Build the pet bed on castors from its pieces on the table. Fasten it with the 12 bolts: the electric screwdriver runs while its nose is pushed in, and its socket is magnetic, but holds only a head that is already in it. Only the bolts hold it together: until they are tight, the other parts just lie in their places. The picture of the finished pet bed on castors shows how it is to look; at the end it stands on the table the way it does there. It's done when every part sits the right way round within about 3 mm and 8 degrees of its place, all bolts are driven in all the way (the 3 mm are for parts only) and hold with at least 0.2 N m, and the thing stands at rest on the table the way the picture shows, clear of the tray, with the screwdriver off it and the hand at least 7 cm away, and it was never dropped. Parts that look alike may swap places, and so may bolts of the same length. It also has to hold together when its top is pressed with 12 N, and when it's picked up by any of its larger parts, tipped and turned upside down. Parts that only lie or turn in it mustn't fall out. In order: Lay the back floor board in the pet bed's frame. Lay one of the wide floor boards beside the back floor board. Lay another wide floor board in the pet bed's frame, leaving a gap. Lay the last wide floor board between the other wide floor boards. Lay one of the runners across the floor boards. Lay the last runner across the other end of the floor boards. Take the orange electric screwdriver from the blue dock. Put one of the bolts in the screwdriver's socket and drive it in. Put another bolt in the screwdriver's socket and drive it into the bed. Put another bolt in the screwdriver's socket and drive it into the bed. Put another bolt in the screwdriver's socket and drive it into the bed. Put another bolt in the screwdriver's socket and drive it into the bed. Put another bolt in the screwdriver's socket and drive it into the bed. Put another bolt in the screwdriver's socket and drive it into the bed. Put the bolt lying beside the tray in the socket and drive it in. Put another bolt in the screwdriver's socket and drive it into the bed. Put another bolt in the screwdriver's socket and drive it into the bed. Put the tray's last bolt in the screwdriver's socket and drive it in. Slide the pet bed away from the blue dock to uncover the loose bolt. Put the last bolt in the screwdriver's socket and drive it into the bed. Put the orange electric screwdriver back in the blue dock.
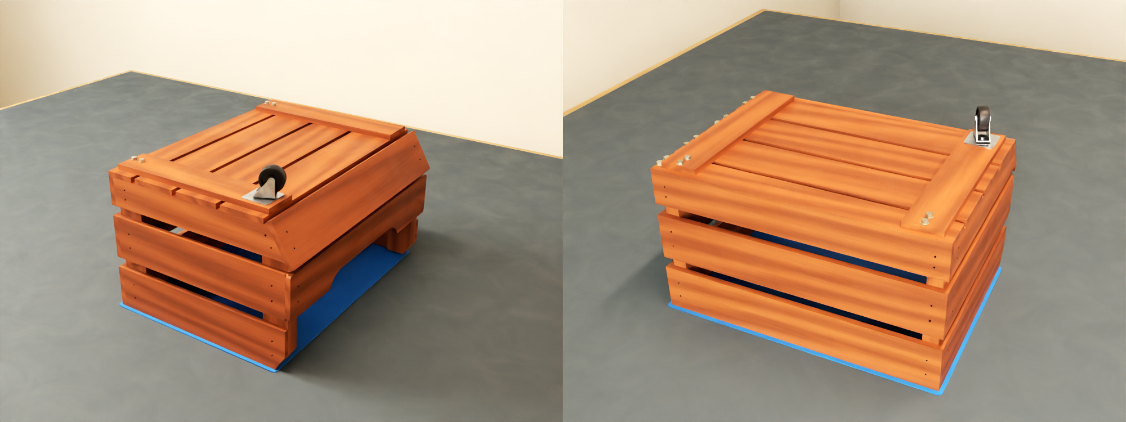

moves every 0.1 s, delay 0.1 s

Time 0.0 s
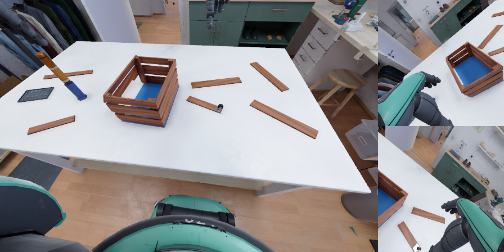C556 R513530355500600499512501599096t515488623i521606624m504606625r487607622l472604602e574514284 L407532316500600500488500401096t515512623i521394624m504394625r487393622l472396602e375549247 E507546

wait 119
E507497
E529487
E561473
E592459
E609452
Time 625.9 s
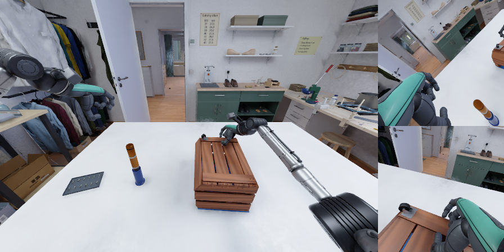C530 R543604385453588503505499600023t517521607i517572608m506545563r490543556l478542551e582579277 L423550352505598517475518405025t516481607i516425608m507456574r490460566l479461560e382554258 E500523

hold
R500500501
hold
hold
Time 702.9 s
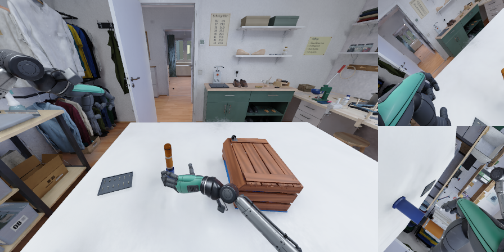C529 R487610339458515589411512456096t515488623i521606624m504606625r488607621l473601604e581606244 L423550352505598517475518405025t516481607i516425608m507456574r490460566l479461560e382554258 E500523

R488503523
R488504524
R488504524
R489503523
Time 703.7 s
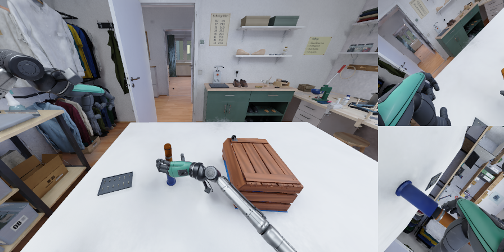C529 R477613359457514589411512456096t515488623i521606624m504606625r488607621l473601604e566603259 L423550352505598517475518405025t516481607i516425608m507456574r490460566l479461560e382554258 E500523

R495501513
R496501510e497493511
R497500507
R499500505
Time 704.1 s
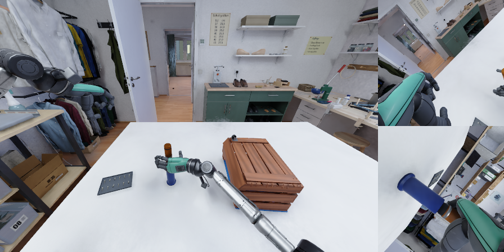C529 R475613363458514589411512456096t515488623i521606624m504606625r488607621l473601604e565601263 L423550352505598517475518405025t516481607i516425608m507456574r490460566l479461560e382554258 E500523

hold
hold
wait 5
Ri500499500
Rt504509503i501484503m500492500r500498501
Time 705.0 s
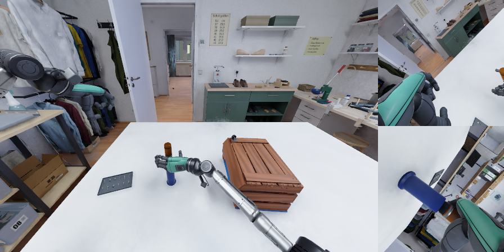C529 R475613364458514589411512456096t515488623i521606624m504606625r488607621l473601604e564601264 L423550352505598517475518405025t516481607i516425608m507456574r490460566l479461560e382554258 E500523

Rt511533503i500448492m500462493r500481501l500496502
Rt515556495i499435464m501437465r501439482l502464504
Rt513561483i500455439m501446444r502433450l506437482
Rt509544478i500485451m501473452r503456441l506443453
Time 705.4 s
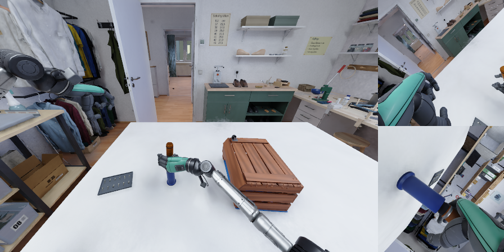C529 R475613364458514590411512456000t529539621i521540592m505545594r489548604l476564608e564601264 L423550352505598517475518405025t516481607i516425608m507456574r490460566l479461560e382554259 E500523

Ri500501472m500495472r502489456l502473447
Ri500504485m500501485r500501482l500497470
Rt501507494i500505486m500503486r500503486l500504488
Rt500506496i500506486m500505488r499506489l501504488
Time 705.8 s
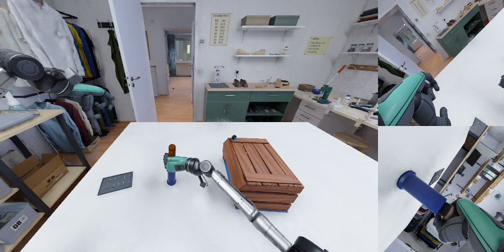C530 R475613364458514590411512457000t534560606i521537573m505536573r490533569l477533567e564601264 L423550352505598517475518405025t516481607i516425608m507456574r490460566l479461560e382554258 E500523

Rt500505497i500508487m500506487r500506487l501506486
Rt500504497i500508486m500507487r499507487l501506486
Rt500503498i500509486m500508486r499508487l501507485
R502500499t500503498r499509486l502508484
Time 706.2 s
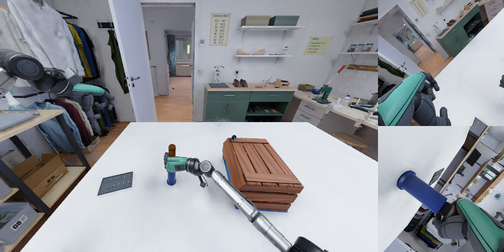C529 R475613364458514590411512457000t535562604i521537571m506535571r490533568l477533566e564601264 L423550352505598517475518405025t516481607i516425608m507456574r490460566l479461560e382554258 E500523

R501499500m499509486
R498497501i499509487m499510487r499510485
R496494502i499509487l500510483
R496487501l500510482
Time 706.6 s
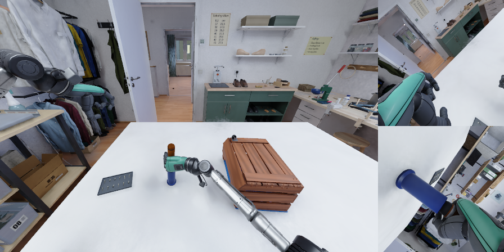C530 R473612365458514590411512457000t535563603i521538570m506535569r491533566l478533566e562600264 L423550352505598517475518405025t516481607i516425608m507456574r490460566l479461560e382554258 E500523

R498480499r499510485l500510483
R498471499i499509486l500510482e511489512
R498467500
R499466500r499510485
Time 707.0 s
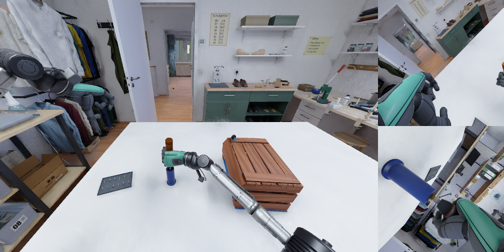C530 R472602365458514590411512456000t535563603i520537569m506535569r491533566l479531563e565596268 L423550352505598517475518405025t516481607i516425608m507456574r490460566l479461560e382554258 E500523

R500465499i499509486m499510488
R500465499499500500500r498510485
R500467500i498509486l500511483
R500474500r498510485
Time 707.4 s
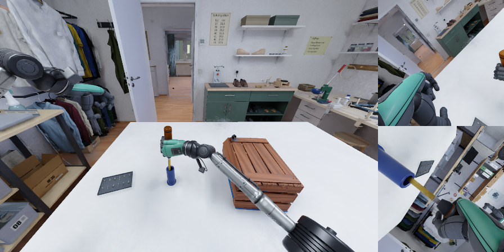C530 R472589365458514589411512456000t535563603i520537569m506535568r491532565l479531563e568592272 L423550352505598517475518405025t516481607i516425608m507456574r490460566l479461560e382554258 E500523

R501482500
R500491500
R500495500i499509486
hold
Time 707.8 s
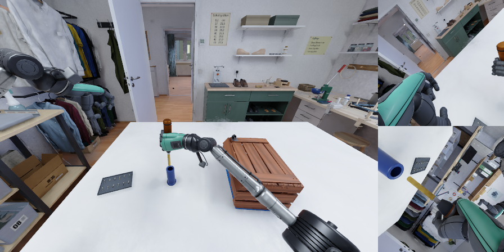C530 R472584365458515589411512456000t535563603i520537569m506535568r491532565l479531563e568591273 L423550352505598517475518405025t516481607i516425608m507456574r490460566l479461560e382554258 E500523

Rm498511489
Rl500511483
hold
hold
Rm499511490
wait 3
Rl499511483
hold
Ri499508485
Rr499510485
hold
hold
Rl499511483
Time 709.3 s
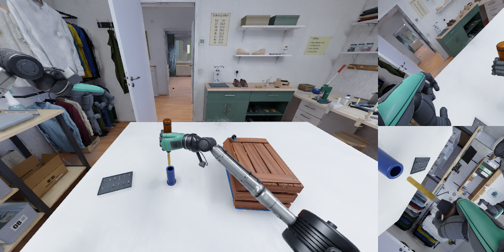C530 R472584365458514589411512456000t535563603i520536568m505535569r491532565l478530562e568591273 L423550352505598517475518405025t516481607i516425608m507456574r490460566l479461560e382554258 E500523

Rr498510485
Rl498510484
Rt499503498
hold
Ri500509486
hold
hold
Rm499511490
hold
hold
Rr499510485
Rl499511484
hold
hold
hold
Rm499511491
hold
hold
hold
Ri499509486
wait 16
Rr498510486
hold
hold
hold
hold
hold
hold
hold
Rm499511490
hold
Rr499510486
hold
hold
hold
R502498500
R507494502
R514489504499499499500
R524481508499498499500
R531476511500497499500
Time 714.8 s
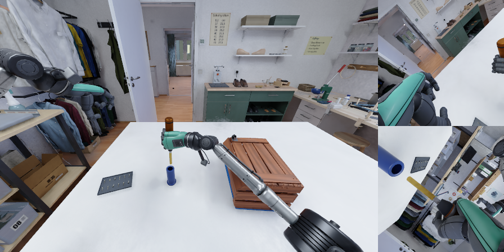C530 R476581366457515589412513455000t535563603i520537568m505535569r491532565l478530562e571589274 L423550352505598517475518405025t516481607i516425608m507456574r490460566l479461560e382554258 E500523

R536472513500497499500
R537472514500497499500l500511485
R538471514500497499500
R537472513
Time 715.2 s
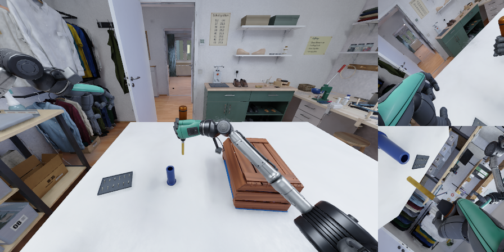C530 R491570372453514587414514451000t535563603i520537568m505535569r491532565l479530562e577583277 L423550352505598517475518405025t516481607i516425608m507456574r490460566l479461560e382554258 E500523

R536472513499498499500
R531475511499497499500l499511485
R523481508500498499500
R514489505
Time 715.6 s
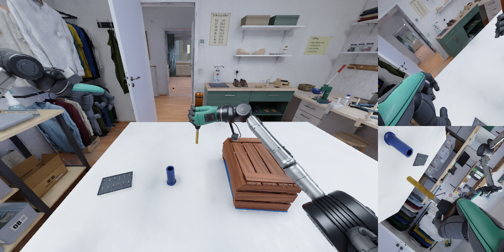C530 R505560377450515585416514448000t535563603i520537568m505535569r491532565l479531562e580577279 L423550352505598517475518405025t516481607i516425608m507456574r490460566l479461560e382554258 E500523

R506494502
hold
Rl498511485
hold
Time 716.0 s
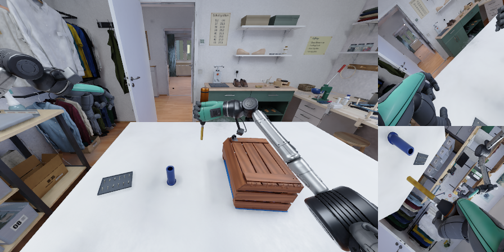C530 R507558378450514585416515448000t535563603i520537568m505535569r491532565l478530562e580576280 L423550352505598517475518405025t516481607i516425608m507456574r490460566l479461560e382554258 E500523

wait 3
Ri500509486
B500497500
B500487500
B500476500
B501472500
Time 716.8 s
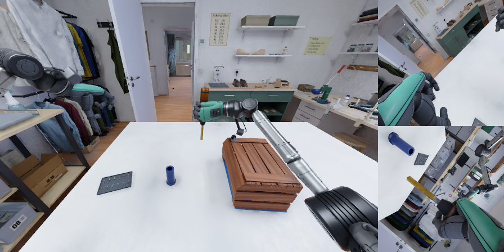C530 R507558378450515585416515448000t535563603i520537568m505535569r491532565l478530562e584577280 L423550352505598517475518405025t516481607i516425608m507456574r490460566l479461560e386554258 E500523

B501480500
R501499500l499511485
hold
hold
